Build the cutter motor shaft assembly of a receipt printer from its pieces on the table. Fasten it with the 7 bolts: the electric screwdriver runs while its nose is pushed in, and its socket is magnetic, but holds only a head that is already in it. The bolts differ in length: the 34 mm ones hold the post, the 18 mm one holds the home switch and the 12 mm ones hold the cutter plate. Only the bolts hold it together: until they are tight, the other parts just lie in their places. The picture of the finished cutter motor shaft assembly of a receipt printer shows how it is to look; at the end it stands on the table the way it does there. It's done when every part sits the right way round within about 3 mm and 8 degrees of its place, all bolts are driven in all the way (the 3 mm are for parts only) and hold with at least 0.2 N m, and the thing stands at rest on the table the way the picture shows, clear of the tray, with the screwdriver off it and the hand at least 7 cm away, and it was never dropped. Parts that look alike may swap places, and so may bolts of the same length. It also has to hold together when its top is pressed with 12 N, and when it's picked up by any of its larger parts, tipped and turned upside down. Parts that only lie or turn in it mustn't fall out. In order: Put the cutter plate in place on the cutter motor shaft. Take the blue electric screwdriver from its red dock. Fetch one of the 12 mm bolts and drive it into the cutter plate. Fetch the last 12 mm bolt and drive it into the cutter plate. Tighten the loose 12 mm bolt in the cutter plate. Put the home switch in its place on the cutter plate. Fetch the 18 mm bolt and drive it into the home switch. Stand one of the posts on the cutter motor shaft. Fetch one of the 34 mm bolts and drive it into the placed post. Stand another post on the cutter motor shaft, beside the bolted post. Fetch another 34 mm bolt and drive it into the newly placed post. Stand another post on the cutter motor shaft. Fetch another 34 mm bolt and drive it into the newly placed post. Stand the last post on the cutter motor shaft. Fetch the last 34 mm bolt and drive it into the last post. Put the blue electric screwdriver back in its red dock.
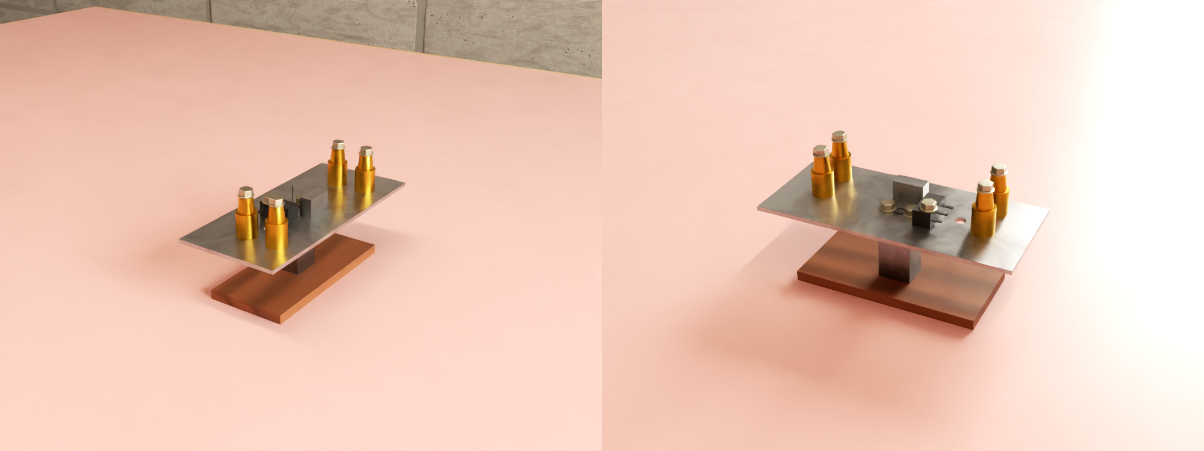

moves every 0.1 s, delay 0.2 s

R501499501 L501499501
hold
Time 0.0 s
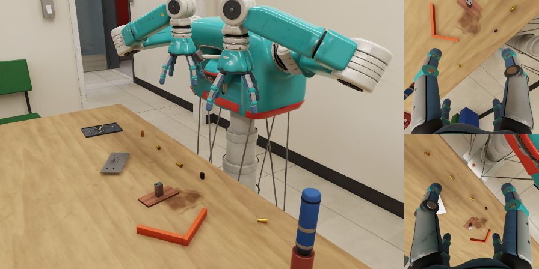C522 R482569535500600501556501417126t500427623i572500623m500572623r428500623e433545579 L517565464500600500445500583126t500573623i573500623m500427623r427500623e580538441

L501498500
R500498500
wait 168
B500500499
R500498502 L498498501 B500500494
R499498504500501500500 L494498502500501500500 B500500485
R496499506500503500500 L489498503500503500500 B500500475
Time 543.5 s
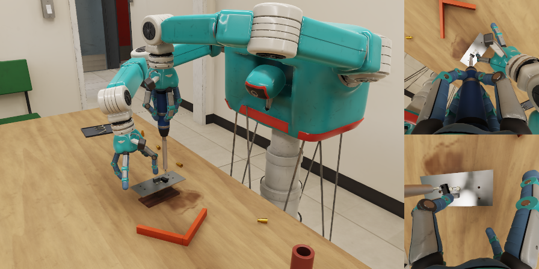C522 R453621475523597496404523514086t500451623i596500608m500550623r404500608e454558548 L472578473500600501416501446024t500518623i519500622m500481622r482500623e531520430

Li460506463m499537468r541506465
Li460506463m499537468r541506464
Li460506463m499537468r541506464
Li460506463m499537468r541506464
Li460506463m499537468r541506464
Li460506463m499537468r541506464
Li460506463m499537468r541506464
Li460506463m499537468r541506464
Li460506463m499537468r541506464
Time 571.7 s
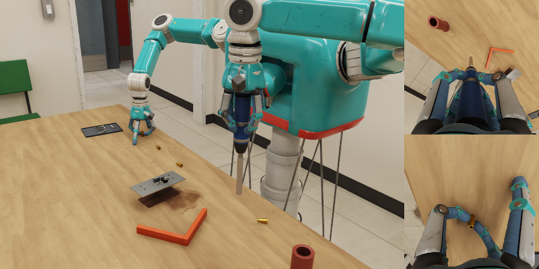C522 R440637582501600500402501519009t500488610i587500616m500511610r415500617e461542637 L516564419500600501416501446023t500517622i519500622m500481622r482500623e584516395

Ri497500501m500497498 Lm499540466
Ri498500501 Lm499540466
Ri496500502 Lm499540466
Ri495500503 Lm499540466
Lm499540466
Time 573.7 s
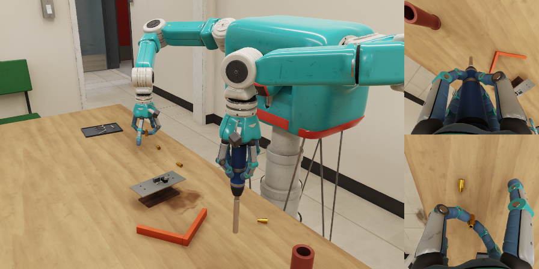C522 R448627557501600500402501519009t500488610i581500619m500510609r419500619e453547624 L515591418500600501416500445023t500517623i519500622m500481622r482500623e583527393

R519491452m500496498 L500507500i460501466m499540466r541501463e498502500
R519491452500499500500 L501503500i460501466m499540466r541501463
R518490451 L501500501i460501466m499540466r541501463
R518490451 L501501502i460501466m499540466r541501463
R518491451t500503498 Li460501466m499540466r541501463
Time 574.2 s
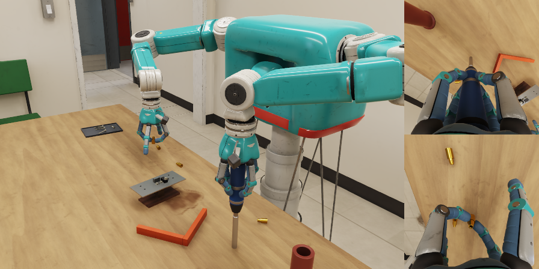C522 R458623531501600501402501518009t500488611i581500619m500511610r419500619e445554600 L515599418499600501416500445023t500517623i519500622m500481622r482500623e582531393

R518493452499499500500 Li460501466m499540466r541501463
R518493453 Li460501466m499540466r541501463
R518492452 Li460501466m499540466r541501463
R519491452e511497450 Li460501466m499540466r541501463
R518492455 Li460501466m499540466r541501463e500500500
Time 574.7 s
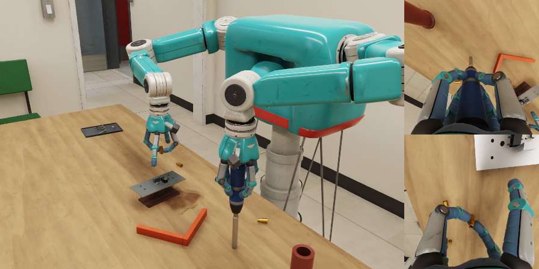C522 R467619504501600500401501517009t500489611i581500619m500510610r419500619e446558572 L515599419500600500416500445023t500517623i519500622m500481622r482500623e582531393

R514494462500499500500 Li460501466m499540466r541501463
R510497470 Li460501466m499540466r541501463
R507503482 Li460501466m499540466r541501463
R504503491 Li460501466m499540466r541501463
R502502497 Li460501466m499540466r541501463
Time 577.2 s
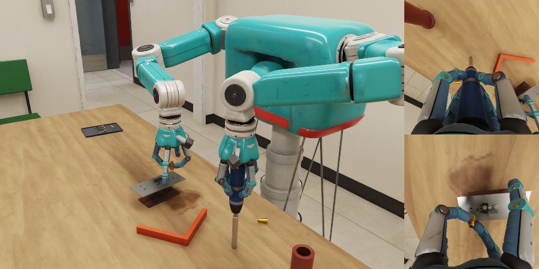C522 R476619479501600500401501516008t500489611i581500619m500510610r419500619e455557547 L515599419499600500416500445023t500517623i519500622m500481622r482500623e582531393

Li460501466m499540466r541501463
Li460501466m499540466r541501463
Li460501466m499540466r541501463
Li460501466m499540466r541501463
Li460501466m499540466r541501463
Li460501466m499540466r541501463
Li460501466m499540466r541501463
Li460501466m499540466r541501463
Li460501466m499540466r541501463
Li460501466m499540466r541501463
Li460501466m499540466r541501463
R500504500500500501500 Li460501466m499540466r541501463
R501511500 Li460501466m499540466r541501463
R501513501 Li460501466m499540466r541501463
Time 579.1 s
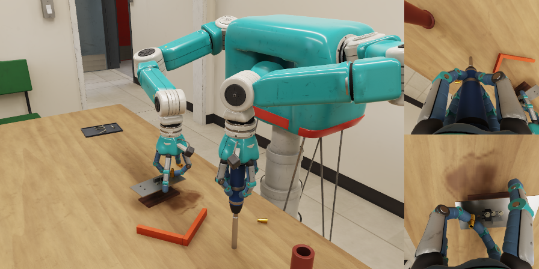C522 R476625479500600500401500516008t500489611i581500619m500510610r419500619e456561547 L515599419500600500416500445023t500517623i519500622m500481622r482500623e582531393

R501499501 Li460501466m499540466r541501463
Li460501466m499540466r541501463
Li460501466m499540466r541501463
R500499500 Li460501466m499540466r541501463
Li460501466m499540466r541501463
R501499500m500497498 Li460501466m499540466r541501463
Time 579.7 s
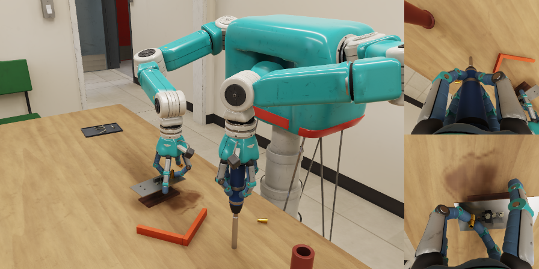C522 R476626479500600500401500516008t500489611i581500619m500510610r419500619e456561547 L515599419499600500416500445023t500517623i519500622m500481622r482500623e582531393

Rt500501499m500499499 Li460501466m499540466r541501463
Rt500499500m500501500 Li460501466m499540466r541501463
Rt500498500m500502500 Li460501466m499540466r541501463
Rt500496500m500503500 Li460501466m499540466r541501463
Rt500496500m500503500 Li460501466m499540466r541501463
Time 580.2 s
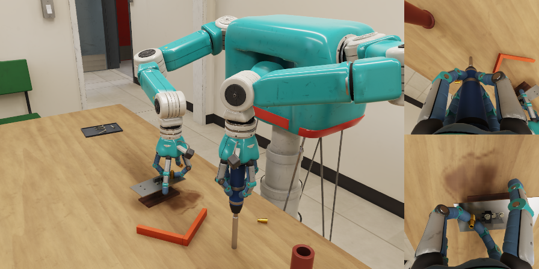C522 R476626479500600500401500516010t500488611i581500619m500512610r419500619e456561547 L515599419499600500416500445023t500517623i519500622m500481622r482500623e582531393

Ri502500499m500503500r498500499 Li460501466m499540466r541501463
Ri508500495r492500495 Li460501466m499540466r541501463
Ri510500493m500502500r489500493 Li460501466m499540466r541501463
Ri511500492m500502501r489500492 Li460501466m499540466r541501463
Ri508500494r492500494 Li460501466m499540466r541501463
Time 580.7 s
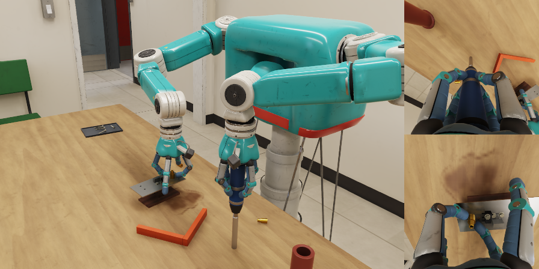C522 R476626479500600500401500516018t500484611i585500617m500515610r415500617e456561547 L515599419499600500416500445023t500517623i519500622m500481622r482500623e582531393

Rr495500496 Li460501466m499540466r541501463
Ri503500497r497500497 Li460501466m499540466r541501463
Ri502500498 Li460501466m499540466r541501463
Rr499500499 Li460501466m499540466r541501463
Li460501466m499540466r541501463
Li460501466m499540466r541501463
Li460501466m499540466r541501463
Li460501466m499540466r541501463
Li460501466m499540466r541501463
Li460501466m499540466r541501463
Li460501466m499540466r541501463
Li460501466m499540466r541501463
Li460501466m499540466r541501463
Li460501466m499540466r541501463
Li460501466m499540466r541501463
Li460501466m499540466r541501463
Li460501466m499540466r541501463
Li460501466m499540466r541501463
Li460501466m499540466r541501463
Li460501466m499540466r541501463
Li460501466m499540466r541501463
Li460501466m499540466r541501463
Li460501466m499540466r541501463
Li460501466m499540466r541501463
Li460501466m499540466r541501463
Li460501466m499540466r541501463
Li460501466m499540466r541501463
Li460501466m499540466r541501463
Li460501466m499540466r541501463
Li460501466m499540466r541501463
Li460501466m499540466r541501463
Li460501466m499540466r541501463
Li460501466m499540466r541501463
Li460501466m499540466r541501463
Li460501466m499540466r541501463
Li460501466m499540466r541501463
Li460501466m499540466r541501463
Li460501466m499540466r541501463
Li460501466m499540466r541501463
Li460501466m499540466r541501463
Li460501466m499540466r541501463
Li460501466m499540466r541501463
Li460501466m499540466r541501463
Li460501466m499540466r541501463
Li460501466m499540466r541501463
Li460501466m499540466r541501463
Li460501466m499540466r541501463
Li460501466m499540466r541501463
Li460501466m499540466r541501463
Li460501466m499540466r541501463
Li460501466m499540466r541501463
Li460501466m499540466r541501463
Li460501466m499540466r541501463
Li460501466m499540466r541501463
Li460501466m499540466r541501463
Li460501466m499540466r541501463
Li460501466m499540466r541501463
Li460501466m499540466r541501463
Li460501466m499540466r541501463
Li460501466m499540466r541501463
Li460501466m499540466r541501463
Li460501466m499540466r541501463
Li460501466m499540466r541501463
Li460501466m499540466r541501463
Li460501466m499540466r541501463
Li460501466m499540466r541501463
Li460501466m499540466r541501463
Li460501466m499540466r541501463
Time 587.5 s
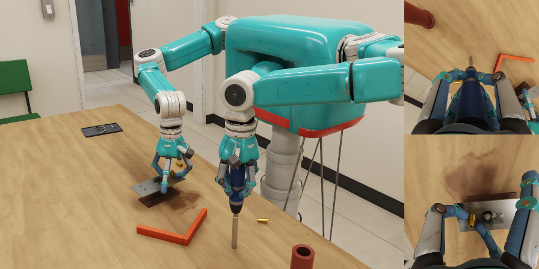C522 R476626479500600500401500516020t500483611i596500609m500517611r404500608e456561547 L515599419499600500416500445023t500517623i519500622m500481622r482500623e582531393

Li460501466m499540466r541501463
Li460501466m499540466r541501463
Li460501466m499540466r541501463
Li460501466m499540466r541501463
Li460501466m499540466r541501463
Li460501466m499540466r541501463
Li460501465m499540466r541501463
Li460501465m499540466r541501463
Li460501466m499540466r541501463
R501498501 L501498500i460501466m499540466r541501463
R500490501 L500492502501500500500i460501466m499540466r541501463
R498482504t500503500m500497500 L498483504i460501465m499540466r541501463
R491480517500497500500t500505500m500495500 L489475513503500500500i460501465m499540466r541501463
R484484532500494500500 L479471524506500500500i460501466m499540466r541501463
R477492541500493500500t500501500m500498499 L471473531508500500500i460501466m499540466r541501463
R475497544500492500500t500506496i498500502m500490493r502500502e482492545 L468475534508500500500i460501465m499540466r541501463
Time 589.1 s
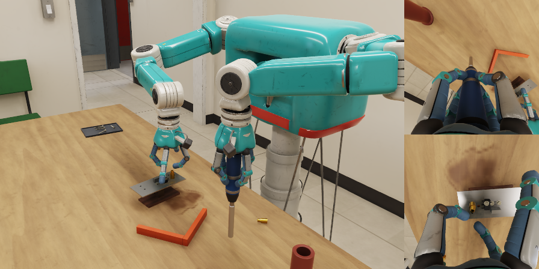C522 R474619484500600500401500513014t500487611i596500609m500514611r404500608e454558550 L512593423500600504416502446023t500517623i519500622m500481622r482500623e580529393

R475499545500492500500t500510493i497500503m500484488r504500503 L468478535509500500500i460501465m499540466r541501463
R476500545500492500500t500511492i495500504m500484488r505500504 L467478536509500500500i460501465m499540466r541501463
R475500547500492500500t500506497i495500504m500491495r505500504 L467479536509500500500i460501465m499540466r541501463
R473499547500492500500t500496504i503500498m500507506r497500498 L467478535509500500500i460501465m499540466r541501463
R473499547501492500500t500495505 L468478535509500500500i460501465m499540466r541501463
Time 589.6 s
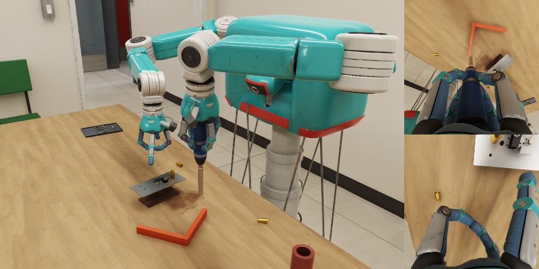C522 R460619508500600500400500498000t500494606i592500612m500504605r408500612e445555575 L494581442501598521416512447023t500517623i519500622m500481622r482500623e562528400

R475500546501492500500r495500496 L469478535509500501500i460501465m499540466r541501463
R476501546500492500500e504487544 L469480535509500501500i460501465m499540466r541501463
R475501546500492500500r499500499 L468480535508500500500i460501465m499540466r541501463
R475501546500492500500 L468480535508500500500i460502465m499540466r541501463
R475501546500492500500 L469479535509500501500i460502465m499540466r541501463
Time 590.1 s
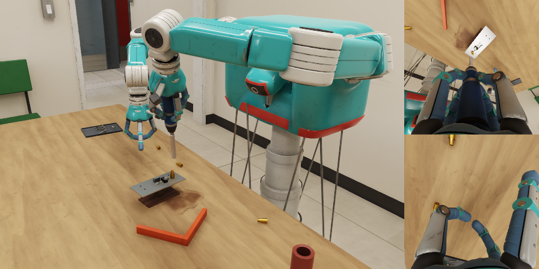C522 R445620533500600500402500483007t500490611i596500609m500510611r404500609e445549601 L476570461501593537416521450023t500517623i519500622m500481622r482500623e544528412

R475500546501492500500 L472482531508500500500i460502465m499540466r541501463
R475500546501492500500 L476485525506500500500i460502465m499540466r541501463
R475501546500492500500 L483489518504499501500i460502465m499540466r541501463
R476500546500492500500 L491492511503499501500i460502465m499540466r541501463
R476499546500491500500e513486521 L496494504i460502465m499540466r541502463
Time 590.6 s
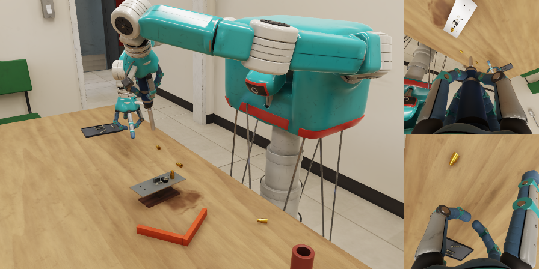C522 R431621558501600500405501468008t500489611i596500609m500511611r404500608e451543621 L460562478502587549416528453023t500517623i519500622m500481622r482500623e529527430

R475500546500491500500 Li460502465m499540466r541502463
R475500546500492500500 Li460502465m499540466r541502463
R475500547500492500500 Li460502465m499540466r541502463
R475499545500492500500 Li460502465m499540466r541502463
R475500544500492500500 Li460502465m499540466r541502463
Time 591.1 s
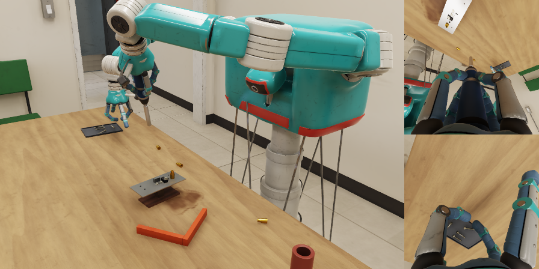C522 R417622583501600500412501453008t500489611i596500609m500511611r404500608e459537633 L458561479501586551416529453023t500517623i519500622m500481622r482500623e527526434

R478502538500493501500 L501497501i460502465m499540466r541502463
R482505532500494501500 Li460502465m499540466r541502463
R489506520500496500500 Li460502465m499540466r541502463
R495507510501498500500 Li460502465m499540466r541502463
R499505504 Li460502465m499540466r541502463
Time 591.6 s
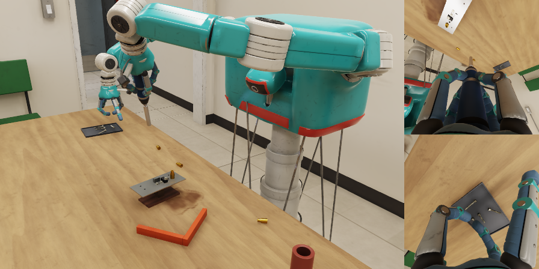C522 R405624604501600500418501442008t500489611i596500609m500511611r404500608e461537637 L458561479501586551416528453023t500517623i519500622m500481622r482500623e527526434

R501501501 Li460502465m499540466r541502463
Li460502465m499540466r541502463
Li460502465m499540466r541502463
Li460502465m499540466r541502463
Li460502465m499540466r541502463
Li460502465m499540466r541502463
Li460502465m499540466r541502463
Li460502465m499540466r541502463
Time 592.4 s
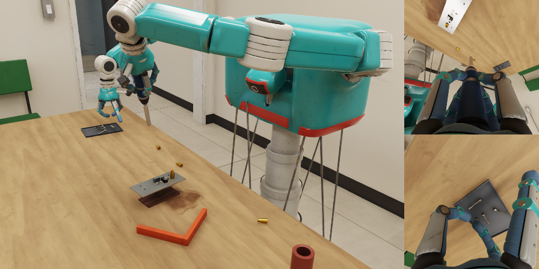C522 R404626605501600500419501442008t500489611i596500609m500511611r404500608e461539636 L458561479501586551416528453023t500517623i519500622m500481622r482500623e527526434

Li460502465m499540466r541502463
Li460502465m499540466r541502463
Li460502465m499540466r541502463
Li460502465m499540466r541502463
Li460502465m499540466r541502463
Li460502465m499540466r541502463
Li460502465m499540466r541502463
Li460502465m499540466r541502463
Li460502465m499540466r541502463
Li460502465m499540466r541502463
Li460502465m499540466r541502463
Li460502465m499540466r541502463
Li460502465m499540466r541502463
Li460502465m499540466r541502463
Li460502465m499540466r541502463
Li460502465m499540466r541502463
Li460502465m499540466r541502463
Li460502465m499540466r541502463
Li460502465m499540466r541502463
Li460502465m499540466r541502463
Li460502466m499540467r541502463
Li460502466m499540467r541502463
Li460502466m499540467r541502463
Li460502465m499540466r541502463
Li460502465m499540466r541502463
Li460502466m499540467r541502463
Li460502466m499540467r541502463
R501500500 Li460502466m499540467r541502463
R503506497 Li460502466m499540467r541502463
R505513494 Li460502466m499540467r541502463
R506519494 Li460502466m499540467r541502463
R505520495 Li460502466m499540467r541502463
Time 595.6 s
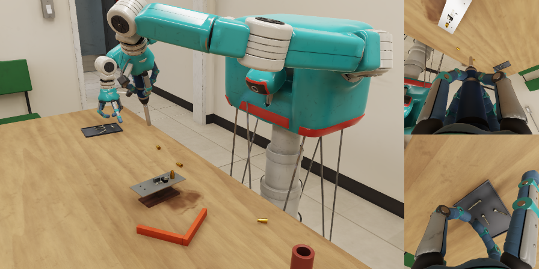C522 R405628604501600500419501442008t500489611i596500609m500511611r404500608e461539636 L458561479501586551416528453023t500517623i519500622m500481622r482500623e527526434

R503515498499500500500 Li460502466m499540467r541502463
R501508500e498503497 Li460502466m499540467r541502463
R500503501 Li460502466m499540467r541502463
Li460502466m499540467r541502463
Li460502466m499540467r541502463
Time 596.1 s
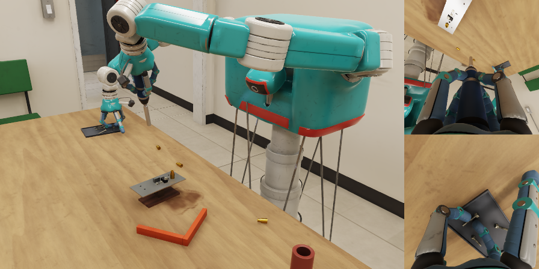C522 R406637602501600500419501442008t500489611i596500609m500511611r404500608e459544634 L458561480501586551416529453023t500517623i519500622m500481622r482500623e527526434

Li460502466m499540467r541502463
Li460502466m499539467r541502463
Li460502466m499539467r541502463
R501499500 Li460502466m499539467r541502463
Li460502466m499539467r541502463
Li460502466m499539467r541502463
Li460502466m499539467r541502463
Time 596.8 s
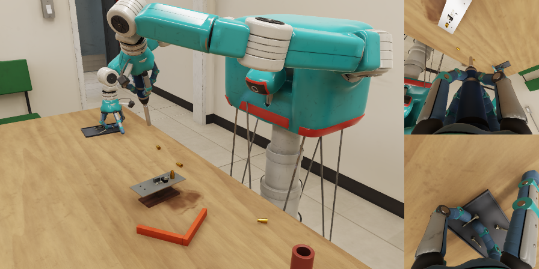C522 R406638602501600500419501442008t500489611i596500609m500511611r404500608e459544634 L458561479501586551416528453023t500517623i519500622m500481622r482500623e527526434

Li460502466m499539467r541502463
Li460502466m499539467r541502463
Li460502466m499539467r541502463
Li460502466m499539467r541502463
Li460502466m499539467r541502463
Li460502466m499539467r541502463
R500499501 Li460502466m499539467r541502463
Rt500505500m500495500 Li460502466m499539467r541502463
R501499501 Li460502466m499539467r541502463
Rt500505500 Li460502466m499539467r541502463
Rt500504500 Li460502466m499539467r541502463
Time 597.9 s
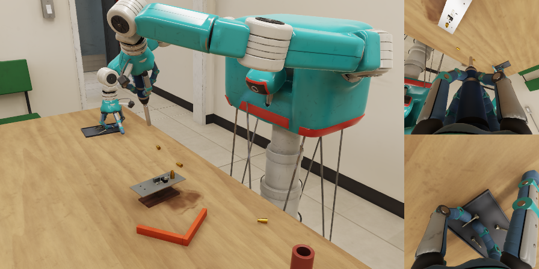C522 R406638602501600500419501442007t500490611i596500609m500510611r404500608e459544634 L458561479501586551416528453023t500517623i519500622m500481622r482500623e527526434

Rt500501499i499500500m500497498r501500501 Li460502466m499539467r541502463
Rt500503497i497500502m500494495r504500503 Li460502466m499539467r541502463
Rt500504495i495500504m500491493r505500504 Li460502466m499539467r541502463
Ri495500504m500492494r505500504 Li460502466m499539467r541502463
Rt500504497i495500504m500493496r505500504 Li460502466m499539467r541502463
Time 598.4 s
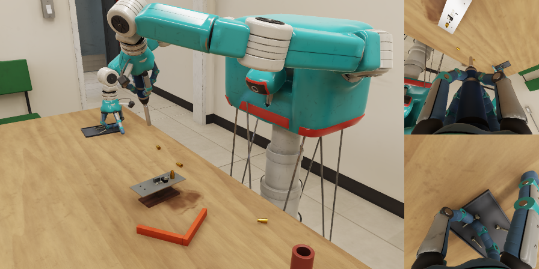C522 R406638602501600500419501442000t500494611i594500610m500507611r404500609e459544634 L458561479501586551416528453023t500517623i519500622m500481622r482500623e527526434

Rt500504498i495500504r505500504 Li460502466m499539467r541502463
Ri494500504r505500504 Li460502466m499539467r541502463
Rt500502499i494500504m500496498r506500504 Li460502466m499539467r541502463
Ri494500504r505500503 Li460502466m499539467r541502463
Ri496500503r503500502 Li460502466m499539467r541502463
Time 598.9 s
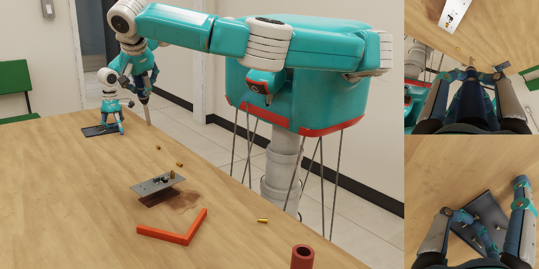C522 R406638602501600500419501442000t500495610i588500615m500506610r410500614e459544634 L458561479501586551416528453023t500517623i519500622m500481622r482500623e527526434

Rt500502499i497500502r503500502 Li460502466m499539467r541502463
Ri498500501r504500502 Li460502466m499539467r541502463
Ri499500501m500496497r503500502 Li460502466m499539467r541502463
R500498500i498500501r504500502 Li460502466m499539467r541502463
R500496500i498500501 Li460502466m499539467r541502463
R501494500i499500500r503500502 Li460502466m499539467r541502463
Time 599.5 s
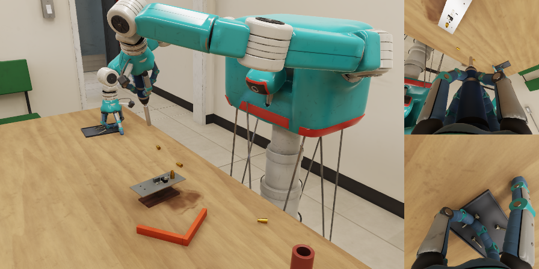C522 R406638602501600500419501442000t500495610i586500616m500505610r412500615e459544634 L459561479501586551416528453023t500517623i519500622m500481622r482500623e527526434

R501492500i499500500 Li460502466m499539467r541502463
R501490501 Li460502466m499539467r541502463
R501491501 Li460502466m499539467r541502463
R501494500 Li460502466m499539467r541502463
Li460502466m499539467r541502463
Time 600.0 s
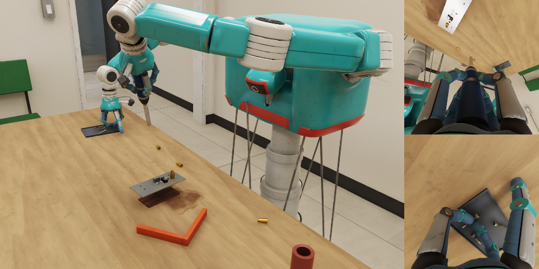C522 R406635602501600500419501442000t500495610i584500617m500505610r415500617e459543634 L458561479501586551416529453023t500517623i519500622m500481622r482500623e527526434

Li460502466m499539467r541502463
R500498501 Li460502466m499539467r541502463
Li460502466m499539467r541502463
Li460502466m499539467r541502463
R501498500 Li460502466m499539467r541502463
Li460502466m499539467r541502463
